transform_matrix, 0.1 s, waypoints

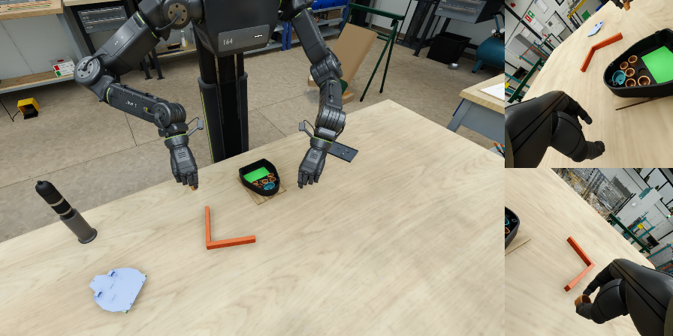R 434 -340 86, 3 0 -100, 99 -11 3, 5, tips 13 27 105, 13 52 106, 6 37 56, -9 35 50, -18 34 45. L 557 -30 44, 0 0 -100, -49 87 0, 18, tips 13 -18 104, 12 -61 105, 5 -37 62, -8 -34 56, -18 -33 50. Base. Camera 944 -423 617, -63 34 -70, 49 87 -1
right matrix: 0.107 0.994 0.033 0.434 0.994 -0.107 0.004 -0.340 0.008 0.033 -0.999 0.086; gripper: 0.005; thumb: 0.013 0.027 0.105; index: 0.013 0.052 0.106; middle: 0.006 0.037 0.056; ring: -0.009 0.035 0.050; little: -0.018 0.034 0.045
left matrix: -0.871 -0.492 0.000 0.557 -0.492 0.871 0.001 -0.030 0.000 0.001 -1.000 0.044; gripper: 0.018; thumb: 0.013 -0.018 0.104; index: 0.012 -0.061 0.105; middle: 0.005 -0.037 0.062; ring: -0.008 -0.034 0.056; little: -0.018 -0.033 0.050
base: 0.000 0.000 0.000

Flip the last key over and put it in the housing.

right matrix: 0.046 0.992 0.114 0.449 0.999 -0.047 0.006 -0.255 0.012 0.114 -0.993 0.091; gripper: 0.000; thumb: 0.013 0.034 0.103; index: 0.014 0.045 0.104; middle: 0.006 0.037 0.055
left matrix: -0.871 -0.492 -0.001 0.557 -0.492 0.871 0.001 -0.030 0.000 0.001 -1.000 0.044; thumb: 0.013 -0.018 0.105; index: 0.013 -0.061 0.105; middle: 0.005 -0.036 0.062
